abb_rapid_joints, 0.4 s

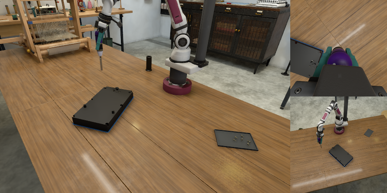R joints 47 16 101 -11 52 -19, 319 -325 242, 25 -21 -94, -68 -73 -2, 34. Camera 803 615 538, -57 -64 -52, -75 66 1
MoveAbsJ [46.7,16.0,100.6,-10.6,51.5,-19.2], vmax, fine, tool0;
g_MoveTo 34.4;

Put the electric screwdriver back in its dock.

MoveAbsJ [56.0,9.4,107.4,-15.0,52.2,-8.7], vmax, fine, tool0;
g_MoveTo 24.5;
